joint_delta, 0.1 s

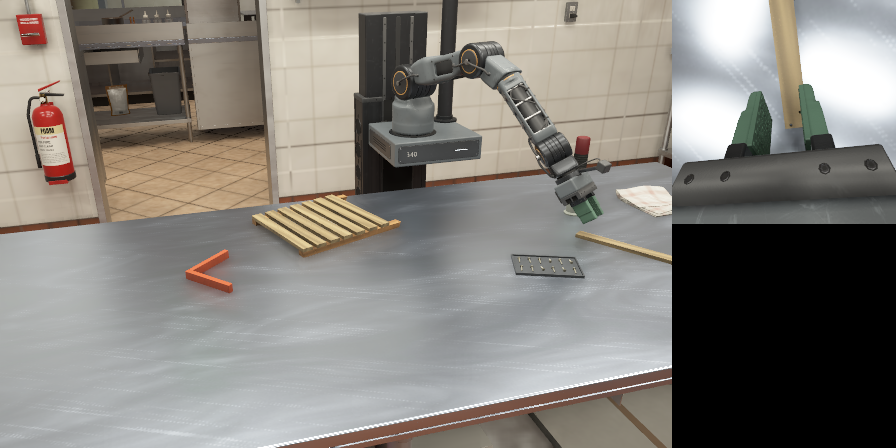R joints -17 65 66 41 15 128, 712 227 62, 54 33 -78, 53 -85 1, 29. Torso joints 496. Base. Camera 1879 -716 638, -89 22 -40, 25 97 -2

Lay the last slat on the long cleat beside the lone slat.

R506473544445505554531 B500500500
